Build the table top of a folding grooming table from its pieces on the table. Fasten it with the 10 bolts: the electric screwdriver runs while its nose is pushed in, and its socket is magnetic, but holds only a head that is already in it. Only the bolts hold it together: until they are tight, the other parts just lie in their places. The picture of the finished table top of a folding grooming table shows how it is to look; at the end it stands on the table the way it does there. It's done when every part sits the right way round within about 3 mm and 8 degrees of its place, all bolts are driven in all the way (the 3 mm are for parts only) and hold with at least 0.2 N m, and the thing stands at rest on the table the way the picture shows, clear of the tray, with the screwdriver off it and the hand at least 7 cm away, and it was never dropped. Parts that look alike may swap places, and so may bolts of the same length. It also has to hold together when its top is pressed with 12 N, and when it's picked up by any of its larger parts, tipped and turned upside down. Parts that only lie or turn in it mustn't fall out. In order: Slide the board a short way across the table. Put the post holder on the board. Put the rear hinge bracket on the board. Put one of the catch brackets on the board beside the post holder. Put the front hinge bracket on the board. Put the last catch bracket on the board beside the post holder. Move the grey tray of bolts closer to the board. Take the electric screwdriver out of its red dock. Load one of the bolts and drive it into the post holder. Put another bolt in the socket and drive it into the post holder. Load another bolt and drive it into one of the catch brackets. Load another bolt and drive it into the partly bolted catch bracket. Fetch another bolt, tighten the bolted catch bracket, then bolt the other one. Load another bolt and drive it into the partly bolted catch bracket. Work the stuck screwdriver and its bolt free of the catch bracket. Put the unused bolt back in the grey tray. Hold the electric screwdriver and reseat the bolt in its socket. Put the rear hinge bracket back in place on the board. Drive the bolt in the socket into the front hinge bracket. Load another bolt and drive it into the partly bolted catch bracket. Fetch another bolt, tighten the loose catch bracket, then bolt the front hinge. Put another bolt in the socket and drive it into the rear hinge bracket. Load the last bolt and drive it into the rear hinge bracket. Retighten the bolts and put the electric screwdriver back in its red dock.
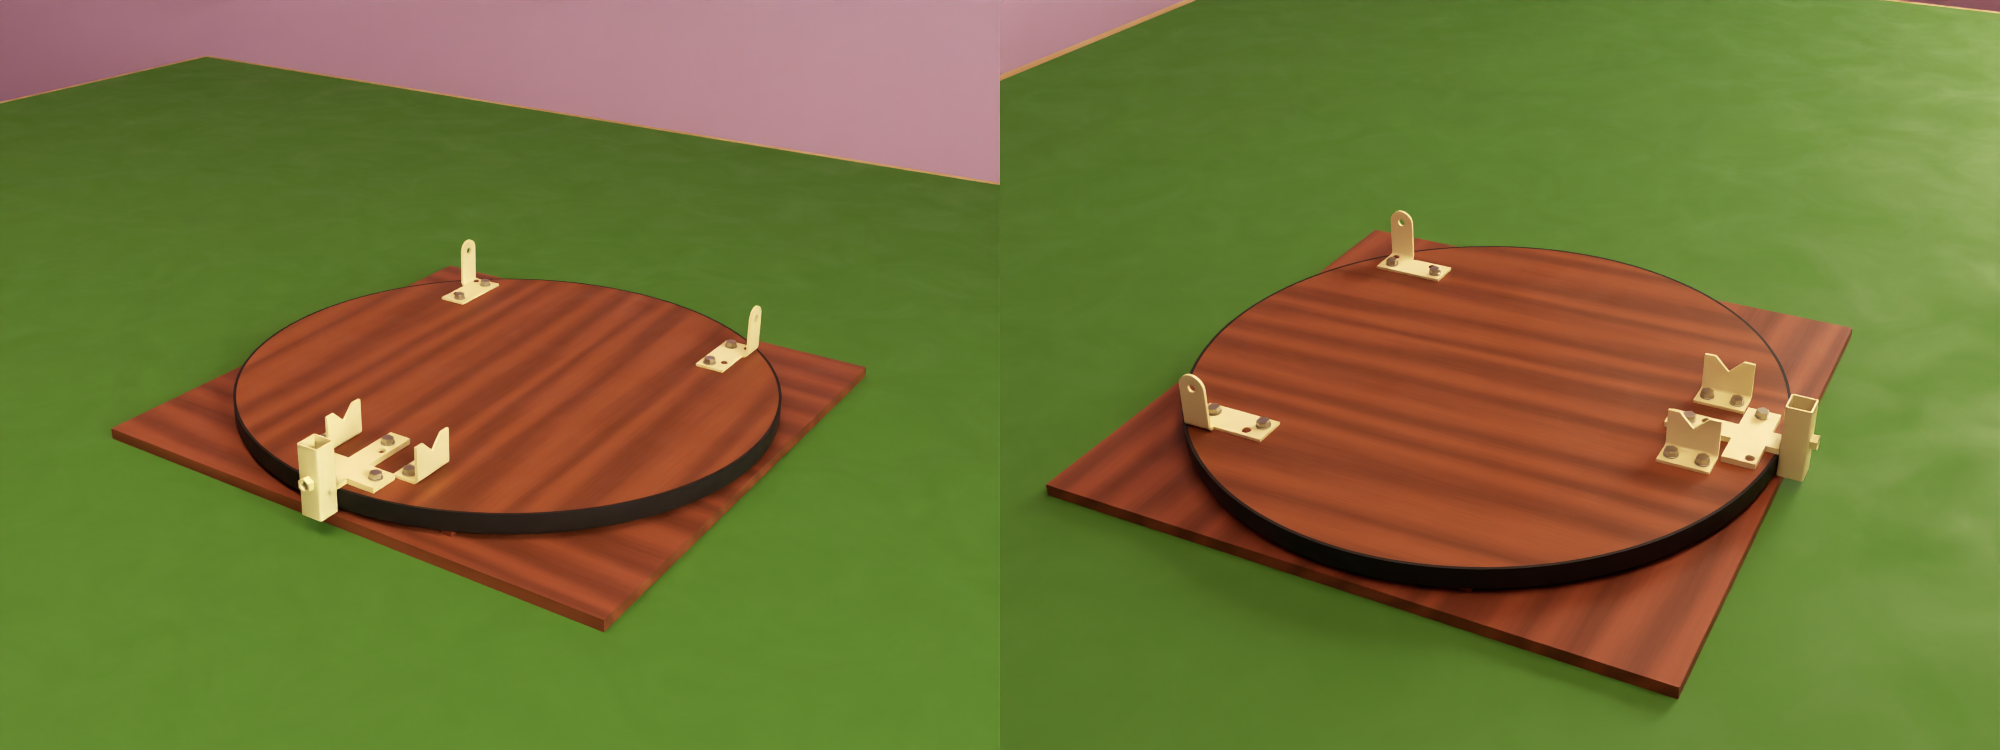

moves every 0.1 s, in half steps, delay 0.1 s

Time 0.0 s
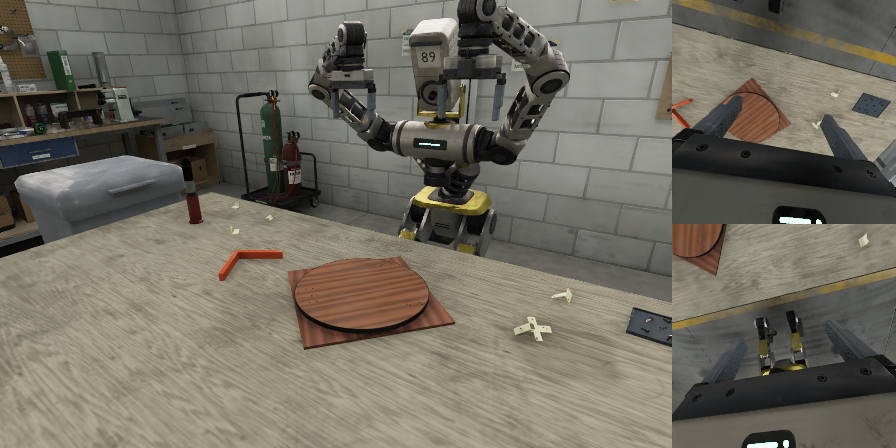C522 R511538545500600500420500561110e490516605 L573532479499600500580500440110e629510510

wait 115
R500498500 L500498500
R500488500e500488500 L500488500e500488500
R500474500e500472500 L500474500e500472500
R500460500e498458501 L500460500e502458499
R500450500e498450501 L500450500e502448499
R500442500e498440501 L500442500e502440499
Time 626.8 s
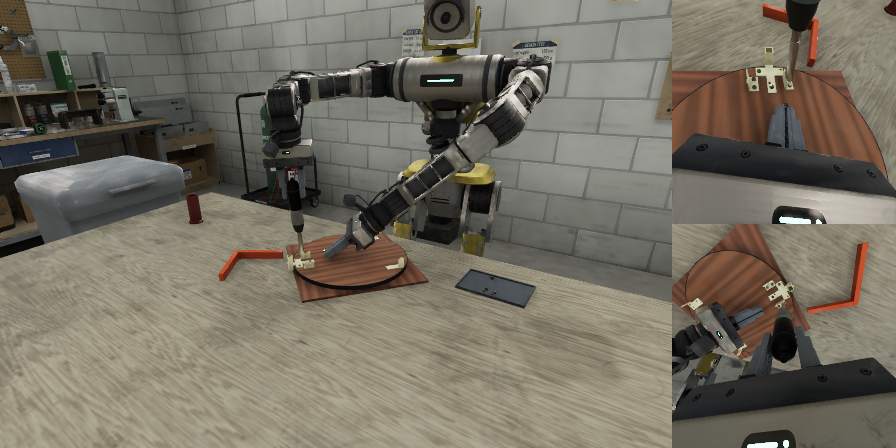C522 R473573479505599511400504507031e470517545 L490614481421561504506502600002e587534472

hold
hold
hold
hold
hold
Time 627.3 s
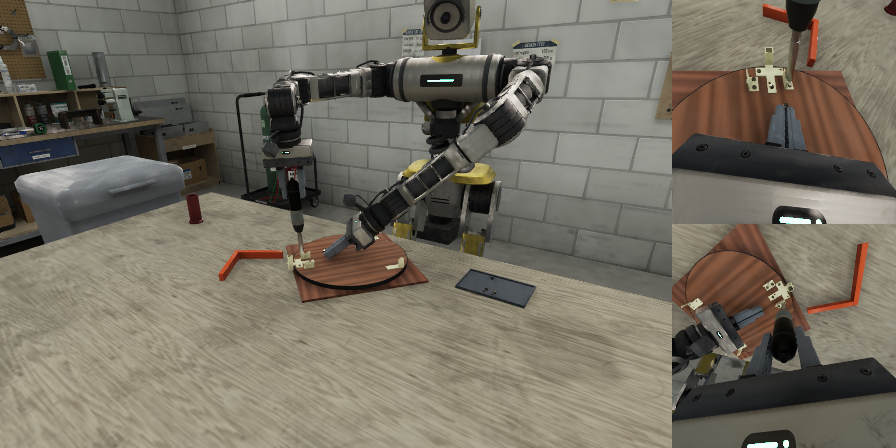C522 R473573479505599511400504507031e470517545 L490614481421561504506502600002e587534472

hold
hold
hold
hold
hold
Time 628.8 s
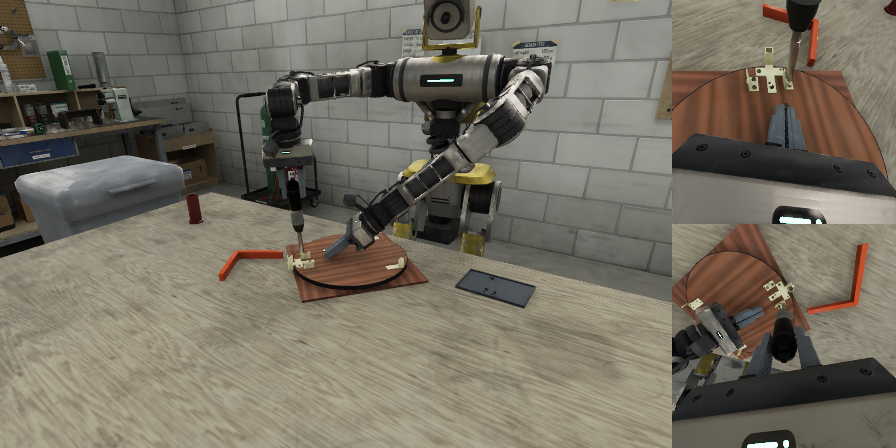C522 R472573479505599510400504507031e470517545 L490614481421561504506502600002e587534472

hold
hold
hold
hold
hold
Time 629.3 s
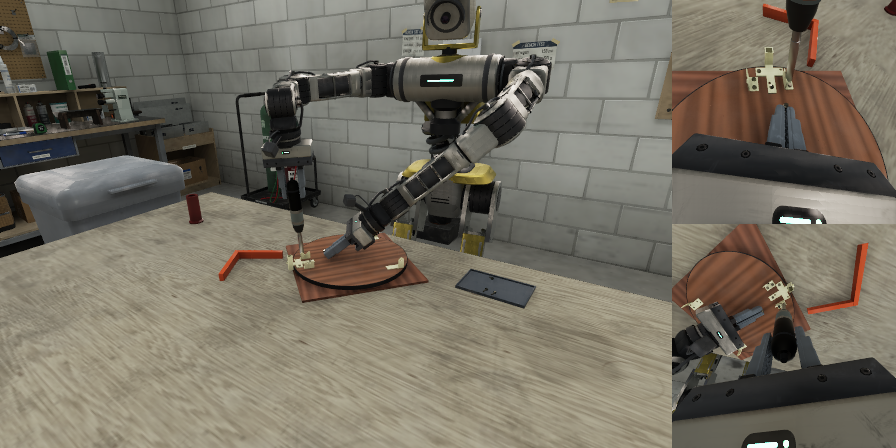C522 R472573479505599510400504507031e470517545 L490614481421561504506502600002e587534472

hold
hold
hold
R496508495
hold
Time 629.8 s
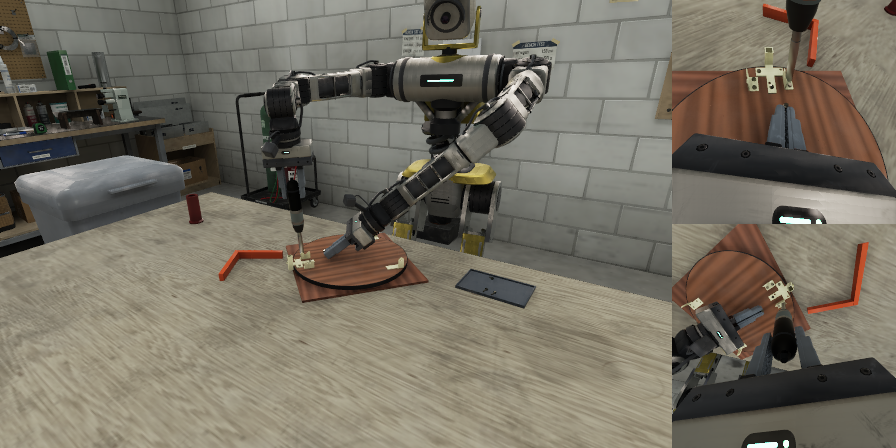C522 R472573479505599511400504507031e470517545 L490614481421561504506502600002e587534472

hold
hold
hold
hold
hold
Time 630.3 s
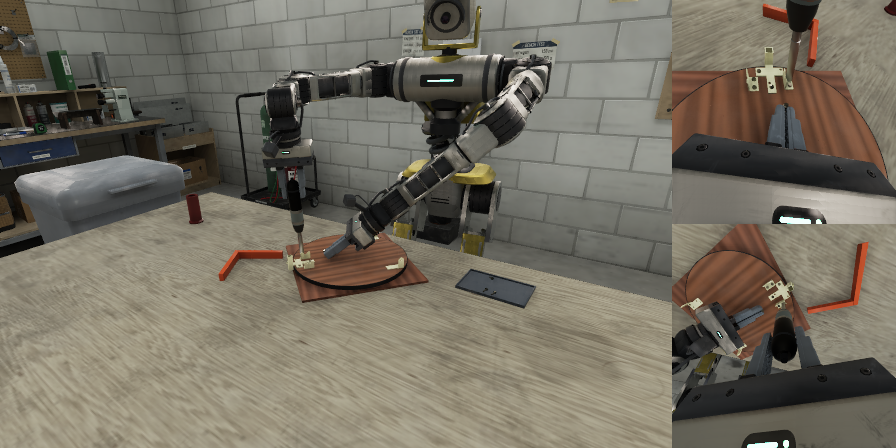C522 R472573479505599511400504507030e470517545 L490614481421561504506502600002e587534472

hold
R495508494497506502500
R495508494497514502500
R495506494498526504500
R494506495498536504500
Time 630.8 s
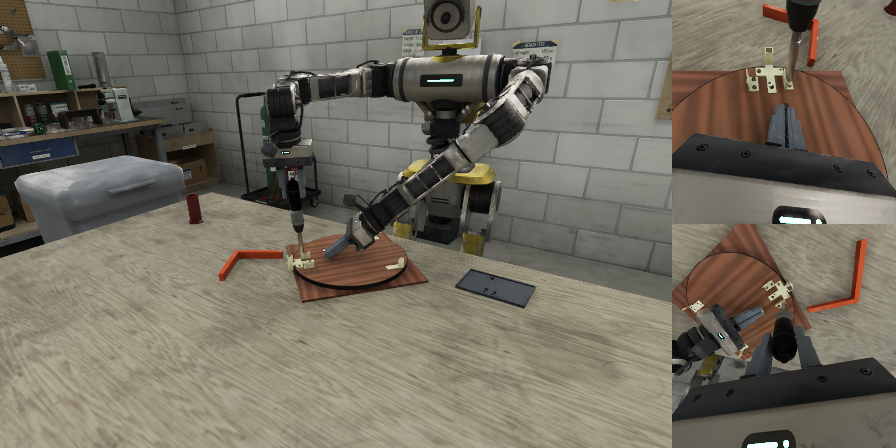C522 R473573479505599511401503512031e470517545 L490614481421561504506502600002e587534472

R494506495498546507500
R494506495498550507500
R494506495499552508500
R494506495499552508500
R494506495500554510500
